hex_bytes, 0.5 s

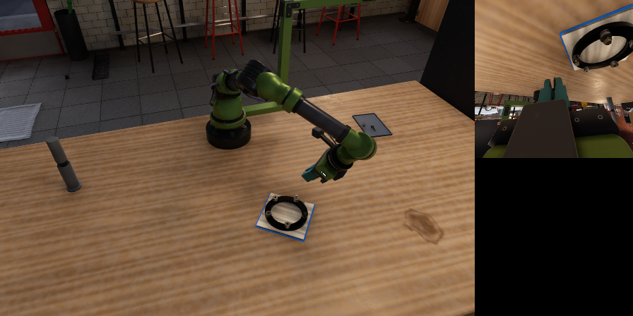R 194 689 727, -41 81 42, -60 11 -80, 10. Camera 782, -1 65 76, 100 2 0

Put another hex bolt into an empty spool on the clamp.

6A9BC59EF7FE5A47FDEDD
